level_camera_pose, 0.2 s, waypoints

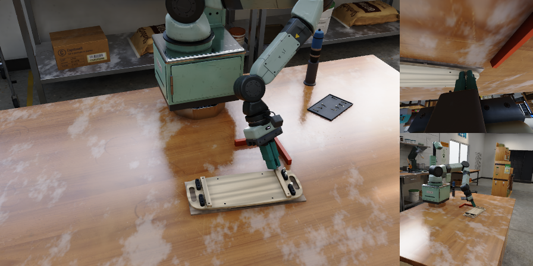R 206 743 866, 33 86 -39, 78 -1 63, 6. Camera 1541, 0 59 81, 100 0 0
R552686466533586461578499563006

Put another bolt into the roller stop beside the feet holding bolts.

R552686466533586461578499563004
